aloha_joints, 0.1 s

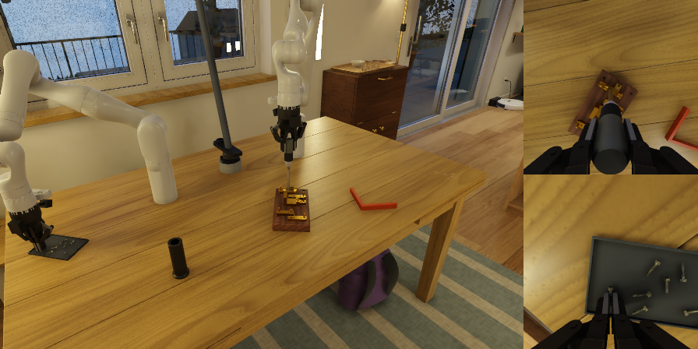R joints -117 59 -61 108 66 57 165, 123 -760 28, -2 -2 -100, 64 77 -3, 2. L joints 27 20 -22 100 9 61 137, 358 50 228, 1 0 -100, 16 99 0, 31. Camera 1186 -616 687, -73 49 -48, 57 82 -3
[0.467, 0.343, -0.386, 1.745, 0.153, 1.072, 2.394, 0.36, -2.045, 1.031, -1.058, 1.886, 1.153, 0.991, 2.875, 0.02]

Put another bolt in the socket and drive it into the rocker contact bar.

[0.463, 0.346, -0.387, 1.754, 0.151, 1.057, 2.397, 0.00, -2.047, 1.027, -1.061, 1.886, 1.148, 0.993, 2.878, 0.00]
